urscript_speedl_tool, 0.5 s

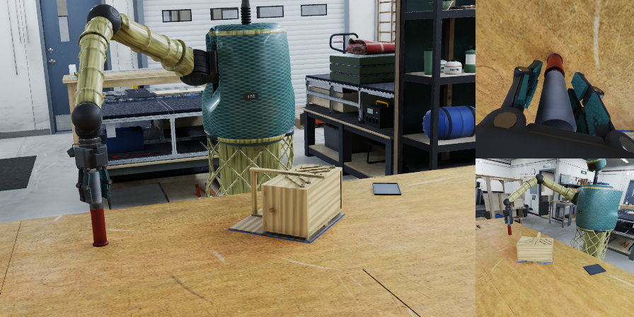R -445 470 1648, 0 100 -1, 70 1 71, 50. Base. Camera 626, -1 22 97, 100 5 0

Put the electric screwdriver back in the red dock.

speedl(in_tool([0.002, 0.000, -0.144, 0.00, 0.00, 0.00]), a=5)
rq_move(112)
set_base([0.000, 0.000, 0.000])
